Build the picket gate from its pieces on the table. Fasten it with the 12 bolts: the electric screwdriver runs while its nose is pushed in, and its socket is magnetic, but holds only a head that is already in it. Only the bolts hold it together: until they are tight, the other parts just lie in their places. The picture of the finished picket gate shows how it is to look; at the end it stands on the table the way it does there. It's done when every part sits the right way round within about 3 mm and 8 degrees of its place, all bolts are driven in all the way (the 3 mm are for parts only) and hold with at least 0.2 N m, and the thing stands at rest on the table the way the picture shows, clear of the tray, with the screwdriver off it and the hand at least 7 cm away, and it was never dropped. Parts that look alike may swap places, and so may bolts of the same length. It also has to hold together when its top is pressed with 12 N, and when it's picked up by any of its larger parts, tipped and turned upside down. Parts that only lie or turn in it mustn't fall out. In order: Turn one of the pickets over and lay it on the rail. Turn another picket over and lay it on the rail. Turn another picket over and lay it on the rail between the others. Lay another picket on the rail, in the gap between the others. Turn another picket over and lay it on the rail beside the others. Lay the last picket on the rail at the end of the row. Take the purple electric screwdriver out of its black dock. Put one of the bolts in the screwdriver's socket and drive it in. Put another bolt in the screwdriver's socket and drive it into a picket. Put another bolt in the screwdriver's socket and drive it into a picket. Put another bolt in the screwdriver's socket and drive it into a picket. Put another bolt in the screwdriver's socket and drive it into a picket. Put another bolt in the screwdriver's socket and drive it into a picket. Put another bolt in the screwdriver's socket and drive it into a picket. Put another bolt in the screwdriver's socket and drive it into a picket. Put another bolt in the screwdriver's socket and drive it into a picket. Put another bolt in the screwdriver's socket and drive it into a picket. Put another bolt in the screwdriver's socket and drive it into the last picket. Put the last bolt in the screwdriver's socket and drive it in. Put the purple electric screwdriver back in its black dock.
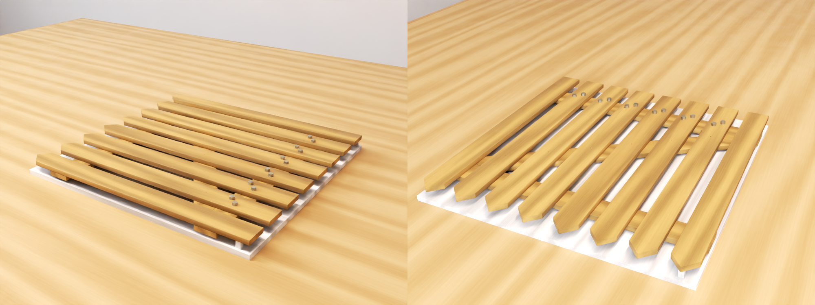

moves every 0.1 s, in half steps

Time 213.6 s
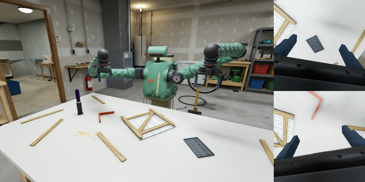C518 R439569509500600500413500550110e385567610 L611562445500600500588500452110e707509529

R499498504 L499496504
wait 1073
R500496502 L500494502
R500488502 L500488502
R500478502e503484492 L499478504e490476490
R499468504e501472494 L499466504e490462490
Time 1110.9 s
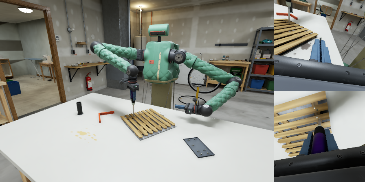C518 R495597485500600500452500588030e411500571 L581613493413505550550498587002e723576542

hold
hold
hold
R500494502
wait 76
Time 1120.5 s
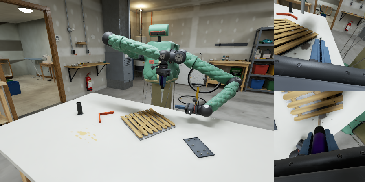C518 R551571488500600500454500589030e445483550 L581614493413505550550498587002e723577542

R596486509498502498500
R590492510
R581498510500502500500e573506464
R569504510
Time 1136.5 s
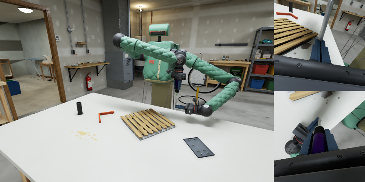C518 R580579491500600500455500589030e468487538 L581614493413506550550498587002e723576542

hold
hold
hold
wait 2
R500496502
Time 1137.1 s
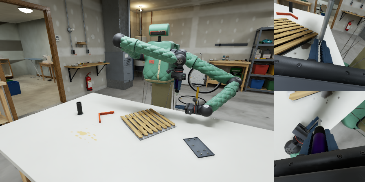C518 R581579491500600500455500589030e468487538 L581614493413506549549498587007e723576542

R500490502
R498482502 L504494501
R495474503 L509496497
R491466503e499490504 L514498490503500496500
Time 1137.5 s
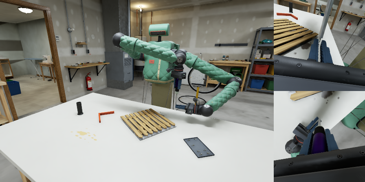C518 R580576491500600500455500589030e467486539 L582613492413506550550498587007e723576542

R479466502 L517496483508498489500
R461468501 L517494471518496479500
R439474500 L513492458529494464500
R415482497 L509490447539490450500
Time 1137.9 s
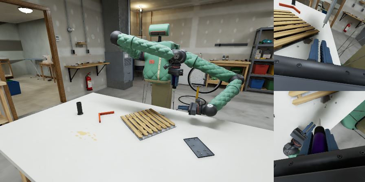C518 R572570491500600500455500590030e460482542 L585613485414513549546479587007e724568537

R405492498 L506488440545484441500
R399498499e432508531 L505488438549480438500
R399502499 L505490436550476436500
R397508496 L506494432550470436500
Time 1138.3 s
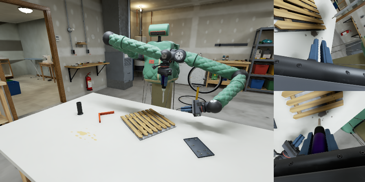C518 R551570490500600500455500589030e444483550 L586611471418534546515436575007e722558528

R399514495 L504496432548466437500
R399520495e442522532 L504498432546462437500
R401526495 L504498432543458439500
R401530497 L506500430543452439500
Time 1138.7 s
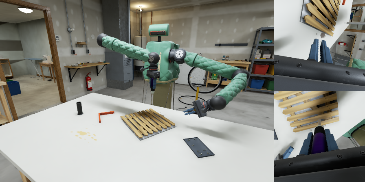C518 R533575488500600500455500589030e430486559 L587612458426553541470419551007e717556520

R403534497 L506502430541448440500
R407538498e455532527 L506504432537446441500
R415540497 L506504432532442443503
R429540498 L508506432530440446500
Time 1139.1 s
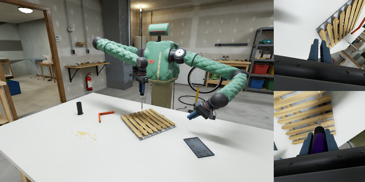C518 R512583487500600500455500589030e418492566 L588613442439572533425434507007e710555513

R445540501 L508510432527436448500
R463528502 L506512432523434449500
R479520502 L506512432519430450500
R493510503 L508514432516428454500
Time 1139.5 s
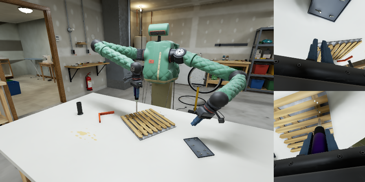C518 R502592486500600500455500589030e414496569 L590617425458588522417473452010e701557505

R499502504 L508516432513428458500
L508520432509424459500
L507522434505424460500
L505520436501424462500
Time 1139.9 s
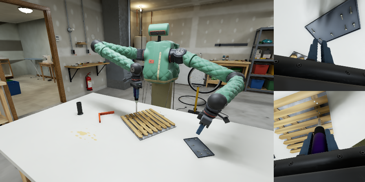C518 R502593486500600500455500589030e414497569 L593621410477597512451499413010e691558497

L504522440498424465500
L505526446495430471500
L508528455492442474500
L506526467493458483500
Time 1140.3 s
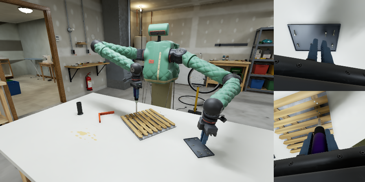C518 R502593486500600500455500589030e414497569 L594627397496600502500502400010e680561491

L503524482496474489500
L501518494497488495500
L500510500498496498500
hold
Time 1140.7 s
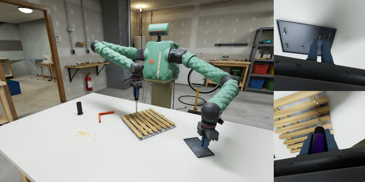C518 R502593486500600500455500589030e414497569 L595631394501600500512500401010e677563490

hold
hold
hold
R500496502
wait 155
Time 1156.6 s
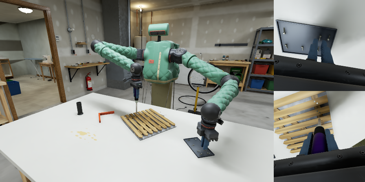C518 R502593486500600500455500589030e414497569 L595632394501600500512500401010e677563490

R501498504 L500500502500498500500
R505502505 L500504502500496500500
R507504505 L497506504498494502500
R505502505 L498506502498494502500
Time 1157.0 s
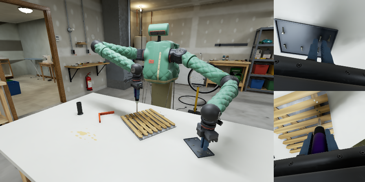C518 R503594486500600500455500589030e414497569 L595634395501600500516500401010e677563490

R503500505 L500504502500494500500
R501500504 L500504502500496500500
R500502502 L500506502
R500500502 L500504502
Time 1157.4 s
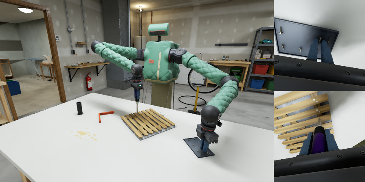C518 R503595487500600500455500589030e414498568 L595635394500600500518500402010e677564491

R500500502 L500502502
R499500504e508508491 L499502504
R499500504
R499500504
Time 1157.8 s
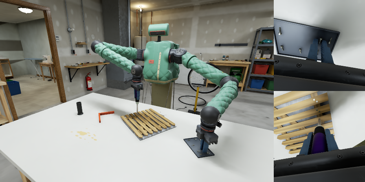C518 R503596487500600500455500589030e415498568 L595636394500600500518500402010e677565491

R500500502 L500496502
R500502502
hold
R499500504
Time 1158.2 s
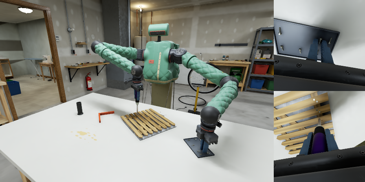C518 R503597487500600500455500589030e415499568 L595636394500600500518500402010e677565491

R499500504
R499500504
R500496502
hold
hold
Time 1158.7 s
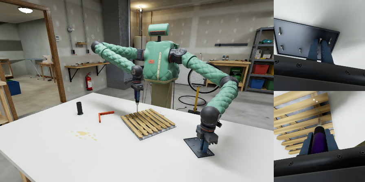C518 R503597487500600500455500589030e415499568 L595636394500600500518500402010e677565491

R499496504
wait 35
L499494504
hold
hold
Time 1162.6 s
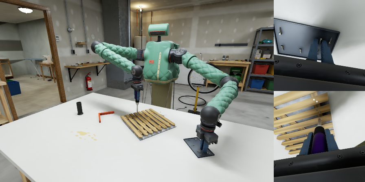C518 R503597487500600500455500589030e415499568 L595636395500600500518500402010e677565491

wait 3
L500496502500500500497
hold
L500494502500500500506
L500494502500500500497
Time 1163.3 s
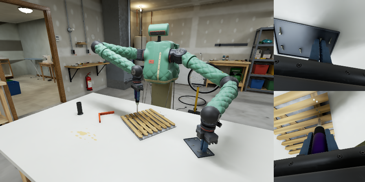C518 R503597487500600500455500589030e415499568 L595636394500600500518500402004e677565491

hold
L499496504500500500497
hold
hold
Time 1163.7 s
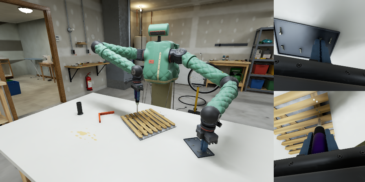C518 R503597487500600500455500589030e415499568 L595636395500600500518500402002e677565491

L500496502
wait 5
L500494502
L500492502
L500486502
L499474504
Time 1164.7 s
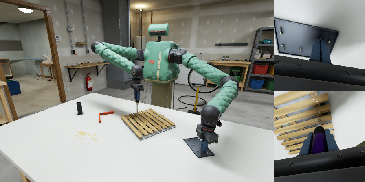C518 R503597487500600500455500589030e415499568 L595635394500600500518500402002e677565491

L497464506500506500500
L492456509502516502500
L483456513506530503500
L476462520507546505500
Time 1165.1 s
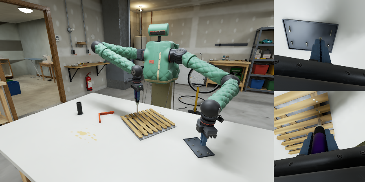C518 R503597487500600500455500589030e415499568 L592627396499600503502503400002e677562490

L467470527511562508500
L466476531512572510500
R500498502 L462478532512578514500
R500500502 L459480536511582516500
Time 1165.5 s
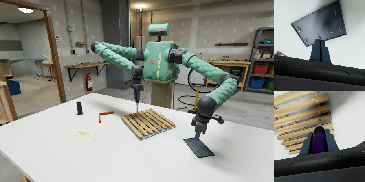C518 R503597487500600500455500589030e415499568 L585622402494599513449509414002e675561488

R500502502 L457482535511582518500
R499506504 L459484536511578520500
R499508504 L460484534508578524500
R499508504 L460486534508578526500
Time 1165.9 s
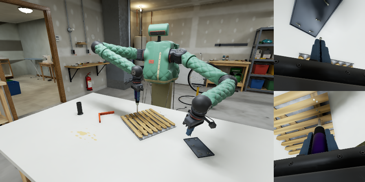C518 R503598487500600500455500589030e415499568 L575620409490596525409502458002e671562487

L458488533507576528500
L457488535507576530500
L457488537504578533500
R500506502 L459492536504574535500
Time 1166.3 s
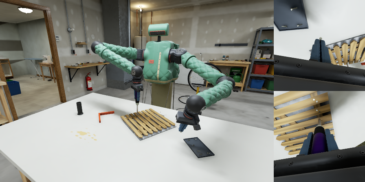C518 R503598487500600500455500589030e415499568 L567618415486593535402483505002e666564485

L459494536504574537500
L459494536503574539500
R497506504 L457494535503572541500
L457496535503570543500
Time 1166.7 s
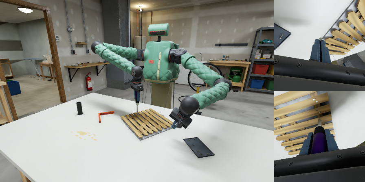C518 R503598487500600500455500589030e415500567 L557618423482586547432454558002e661568485

L457498535500570547500
L457498535500568547500
L459498536499568551500
R501506504 L459500536499564553500
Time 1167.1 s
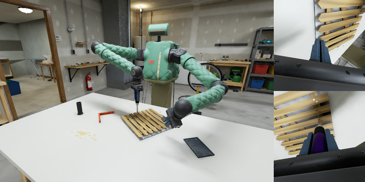C518 R503598487500600500455500589030e415500568 L548618431478579557488440579002e655573485

L460504534497562552500
L460502532497560554500
L460504534496560556500
L459508536496558558500
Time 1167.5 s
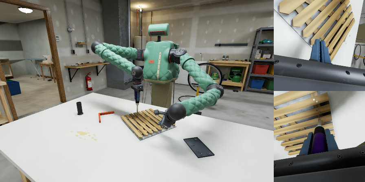C518 R503599487500600500455500589030e415500567 L541619436475572565540446574002e649579486

L460506534494556560500
L462508532494554560500
R499506504 L462510532494550560500e458514499
L467516527495542552500
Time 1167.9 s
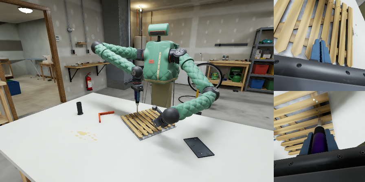C518 R503599487500600500455500589030e415500567 L532622444473562573586481548002e643584487

L476520520497532542500
L483528517497522528500
L490526508497512516500
R499506504 L495522505
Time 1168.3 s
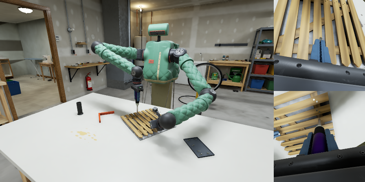C518 R503599487500600500455500589030e415500567 L529628446472558576594499535002e639588488

L499516504
L502508502
L500502502
hold
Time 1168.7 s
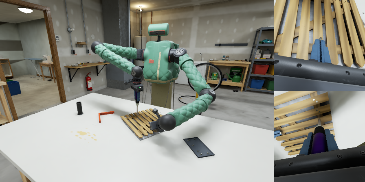C518 R503599487500600500455500589030e415500567 L529630446472558576594499535002e639589489

hold
hold
R499506504
hold
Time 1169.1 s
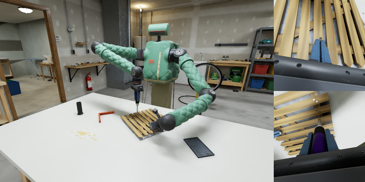C518 R503599487500600500455500589030e415500567 L529630446472558576594499535002e639589489

R499506504
hold
hold
hold
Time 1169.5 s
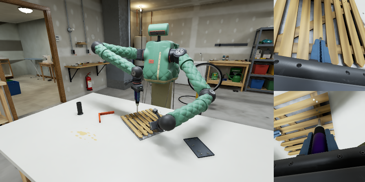C518 R503599487500600500455500589030e415500567 L529630446472558576594499535002e639589489

hold
hold
hold
hold
